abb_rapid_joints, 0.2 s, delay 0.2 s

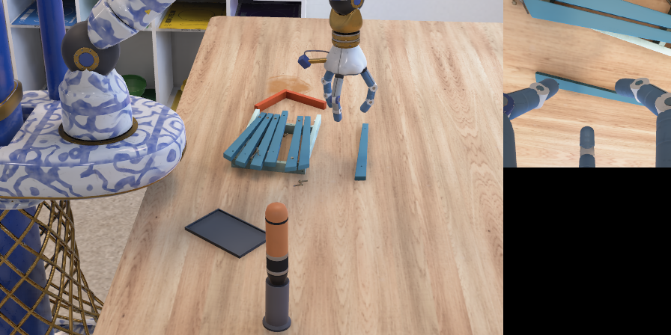R joints -5 44 25 86 -23 53 -33, 565 189 127, 3 0 -100, 35 94 1, 70, tips 0 -43 146, 37 21 147, -37 22 146. Torso joints 521. Base. Camera 485 -1508 903, -6 87 -48, 100 7 0
MoveAbsJ [-4.7,44.5,24.8,85.6,-22.8,53.0,-33.1], vmax, fine, tool0;
g_MoveTo 69.8;
Set_thumb [0.0,-43.2,146.2];
Set_index [36.8,21.2,146.7];
Set_middle [-37.2,21.5,146.5];
Set_torso [520.8];
Set_base [0.0,0.0,0.0];

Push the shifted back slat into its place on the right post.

MoveAbsJ [2.1,31.9,29.5,111.7,-29.0,38.8,-48.3], vmax, fine, tool0;
g_MoveTo 70.4;
Set_thumb [0.0,-43.5,146.2];
Set_index [37.5,21.4,146.7];
Set_middle [-37.4,21.7,146.5];
Set_base [0.1,-0.1,0.0];
